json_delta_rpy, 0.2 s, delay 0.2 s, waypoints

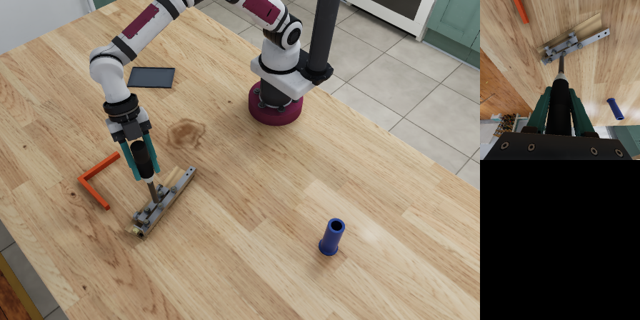R 502 65 205, 11 39 -92, -96 28 0, 33. Camera 710 585 940, -41 -43 -80, -72 69 0

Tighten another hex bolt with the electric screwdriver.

{"arm": {"position": {"x": 19.9, "y": -7.7, "z": 12.6}, "rotation": {"roll": 0.0, "pitch": 0.1, "yaw": -12.6}, "grip": 0.25}}
